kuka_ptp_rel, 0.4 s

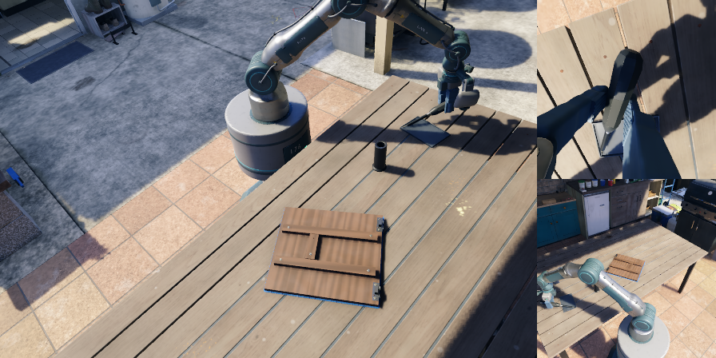R joints -34 44 80 2 51 156, 576 380 816, 4 7 -100, 83 -55 0, 29. Torso joints 58. Base. Camera 1053 -800 1770, -57 40 -72, 69 71 -15

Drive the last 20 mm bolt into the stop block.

PTP_REL {A1 0.12, A2 -0.32, A3 0.70, A4 -0.07, A5 -0.34, A6 0.21}
GRIP(0.0)
